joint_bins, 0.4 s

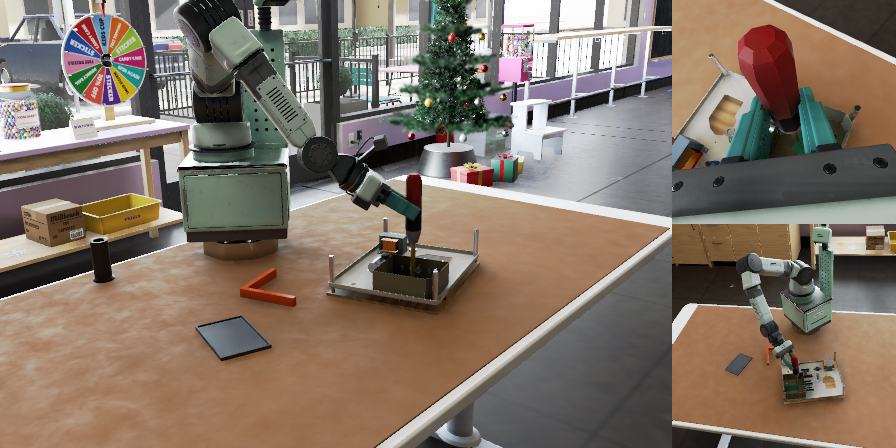R joints -1 55 40 116 100 22 10, 343 383 189, -6 83 -55, 100 7 0, 31. Camera 1654 178 572, -95 4 -30, 5 100 -2

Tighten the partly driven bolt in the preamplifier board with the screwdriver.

127 130 126 127 131 129 124 0
